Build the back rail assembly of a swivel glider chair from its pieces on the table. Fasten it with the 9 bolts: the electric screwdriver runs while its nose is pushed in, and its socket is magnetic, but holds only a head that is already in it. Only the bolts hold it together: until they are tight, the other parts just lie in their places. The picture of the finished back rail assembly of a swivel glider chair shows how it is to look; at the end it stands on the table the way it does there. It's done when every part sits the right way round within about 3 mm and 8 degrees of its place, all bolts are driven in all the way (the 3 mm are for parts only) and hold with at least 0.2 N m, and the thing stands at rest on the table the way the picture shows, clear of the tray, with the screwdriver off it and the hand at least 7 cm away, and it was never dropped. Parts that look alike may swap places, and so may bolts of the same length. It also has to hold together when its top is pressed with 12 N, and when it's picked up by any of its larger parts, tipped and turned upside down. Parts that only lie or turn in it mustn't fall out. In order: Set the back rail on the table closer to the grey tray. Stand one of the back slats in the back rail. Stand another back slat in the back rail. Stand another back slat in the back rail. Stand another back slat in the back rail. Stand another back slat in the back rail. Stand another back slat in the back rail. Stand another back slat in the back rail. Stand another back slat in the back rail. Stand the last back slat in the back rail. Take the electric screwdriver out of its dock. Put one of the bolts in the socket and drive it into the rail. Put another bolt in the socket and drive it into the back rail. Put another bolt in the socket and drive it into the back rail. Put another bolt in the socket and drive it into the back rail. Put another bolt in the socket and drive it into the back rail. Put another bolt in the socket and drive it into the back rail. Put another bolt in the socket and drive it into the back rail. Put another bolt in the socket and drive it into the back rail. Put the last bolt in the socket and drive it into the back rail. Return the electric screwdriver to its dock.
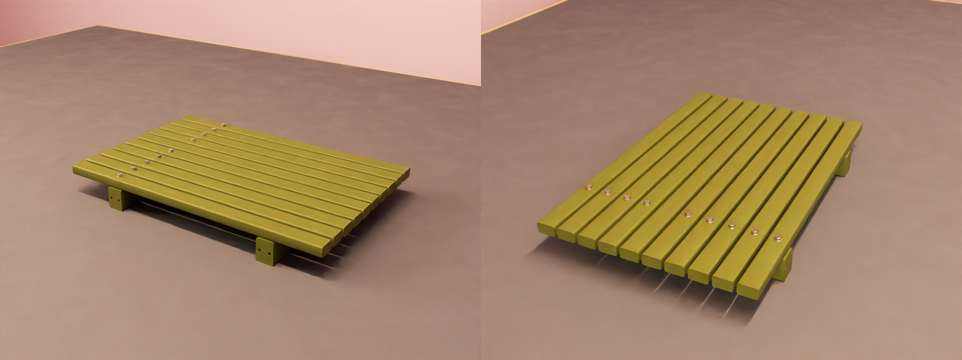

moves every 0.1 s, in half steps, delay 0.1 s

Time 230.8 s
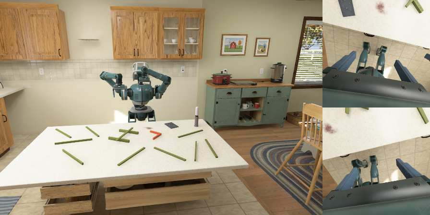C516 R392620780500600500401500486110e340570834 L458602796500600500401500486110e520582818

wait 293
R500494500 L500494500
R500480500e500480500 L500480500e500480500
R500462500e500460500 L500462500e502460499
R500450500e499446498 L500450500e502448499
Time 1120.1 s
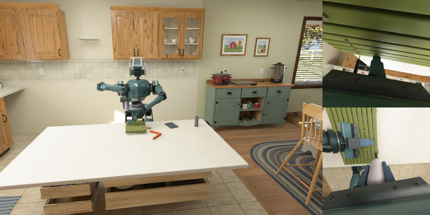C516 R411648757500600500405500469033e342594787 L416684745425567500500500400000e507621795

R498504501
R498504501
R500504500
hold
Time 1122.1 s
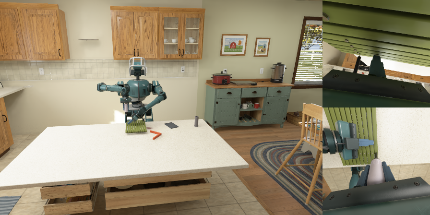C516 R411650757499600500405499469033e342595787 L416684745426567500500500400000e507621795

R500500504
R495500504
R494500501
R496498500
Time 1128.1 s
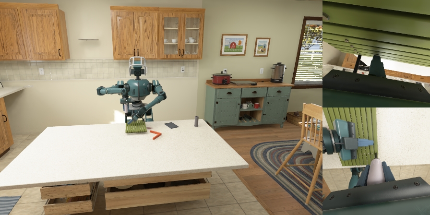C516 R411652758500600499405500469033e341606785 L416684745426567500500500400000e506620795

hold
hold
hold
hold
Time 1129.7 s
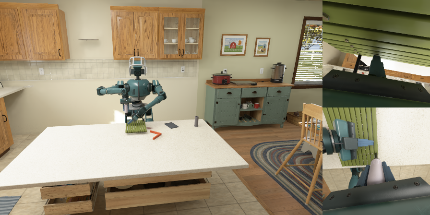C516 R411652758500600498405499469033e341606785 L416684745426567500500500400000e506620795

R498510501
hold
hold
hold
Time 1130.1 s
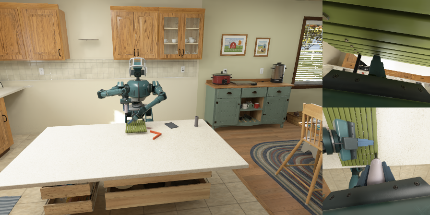C516 R411652758500600499405500469033e342614785 L416684745426567500500500400000e507621795

hold
hold
hold
hold
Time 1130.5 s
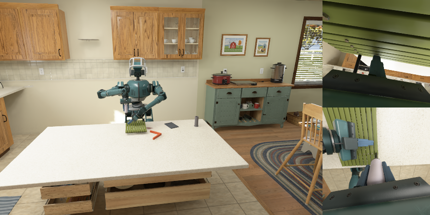C516 R411653758500600499405500469033e342614785 L416684745426567500500500400000e507621795

hold
hold
hold
hold
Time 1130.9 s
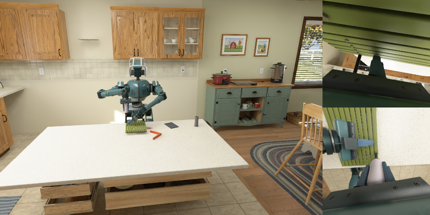C516 R411653758500600499405500469033e342614785 L416684745426567500500500400000e507621795

hold
hold
hold
hold
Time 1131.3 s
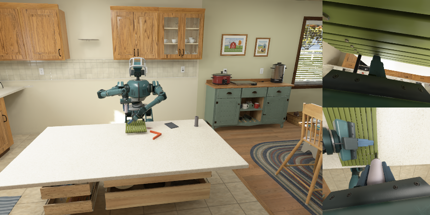C516 R411653758500600499405500469033e342614785 L416684745426567500500500400000e507621795

hold
hold
hold
hold
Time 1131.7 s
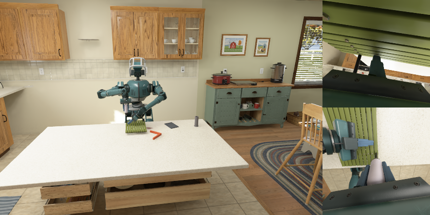C516 R411653758500600499405500469033e342614785 L416684745426567500500500400000e507621795

hold
hold
hold
hold
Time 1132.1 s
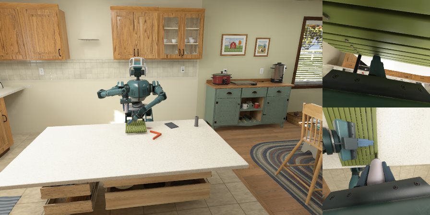C516 R411653758500600499405500469033e342614785 L416684745426567500500500400000e507621795

hold
hold
hold
hold
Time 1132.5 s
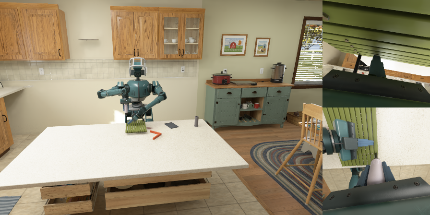C516 R411653758500600499405500469033e342614785 L416684745426567500500500400000e507621795

hold
hold
hold
hold
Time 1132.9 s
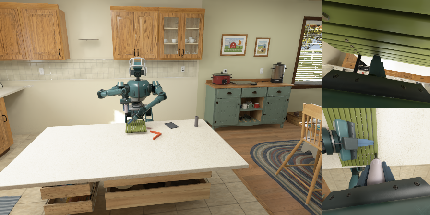C516 R411653758500600499405500469033e342614785 L416684745426567500500500400000e507621795

hold
hold
hold
hold
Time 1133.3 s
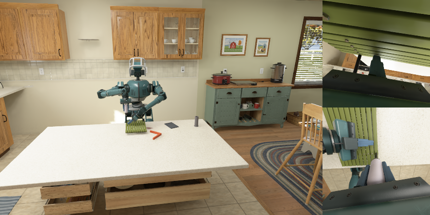C516 R411653758500600499405500469033e342614785 L416684745426567500500500400000e507621795

hold
hold
hold
hold
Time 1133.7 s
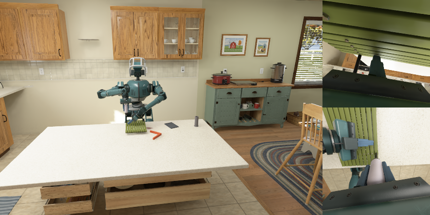C516 R411653758500600499405500469033e342614785 L416684745426567500500500400000e507621795

hold
hold
hold
hold
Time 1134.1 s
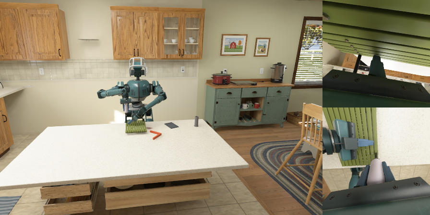C516 R411653758500600499405500469033e342614785 L416684745426567500500500400000e507621795

hold
hold
hold
hold
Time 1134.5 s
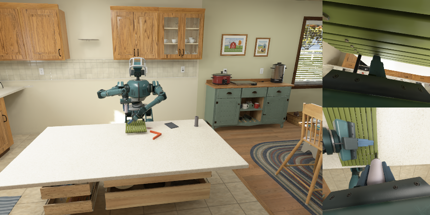C516 R411653758500600499405500469033e342614785 L416684745426567500500500400000e507621795

hold
hold
hold
R501508502
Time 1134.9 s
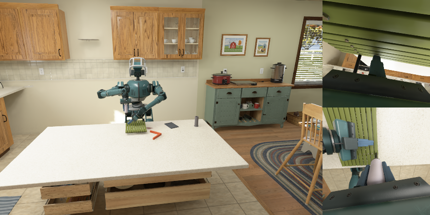C516 R411653758500600499405500469033e342614785 L416684745426567500500500400000e507621795

R501502502
R501496502 L501502497
R499492503e500488500
R499488503 L499502498
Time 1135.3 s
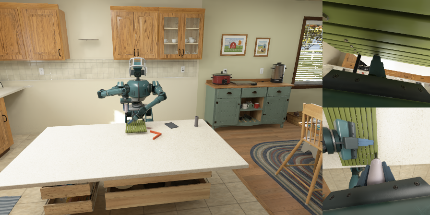C516 R411652758500600499405499469033e342613784 L416684744426567500500500400000e507621795

R501480502e500476500
R501474502 L501494502
R500470500e501472502 L499480503
R497456499e502462504 L511462504499500498540
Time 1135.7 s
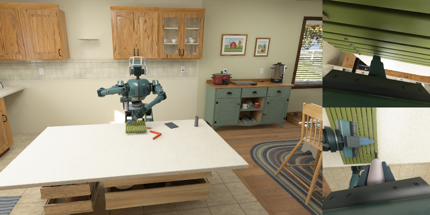C516 R411647758500600500405500469033e342608784 L416682745426567500500500400000e507620795

R496428500e501440506 L532444512499500494540
R478418499500502500500e488430517 L559440519500500487540
R445430501500508500500e462442533 L582454526501500482540
R416452499500512500500 L595468529502500479540
